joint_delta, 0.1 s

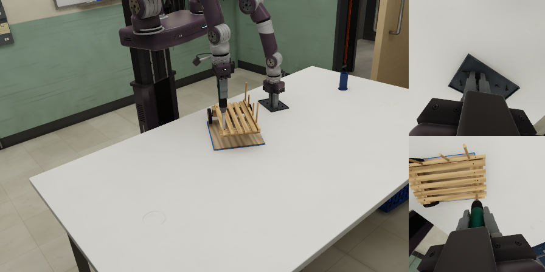R joints 6 46 11 105 1 18 -53, 444 -225 241, 0 0 -100, 74 -68 0, 31. L joints 4 67 59 38 0 17 -106, 426 216 15, 0 0 -100, -98 19 0, 10. Torso joints 885. Base. Camera 1249 -1344 794, -56 68 -47, 80 60 -8

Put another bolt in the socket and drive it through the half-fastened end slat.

R500500500500500500501490 L500500500500501500499501 B500500500
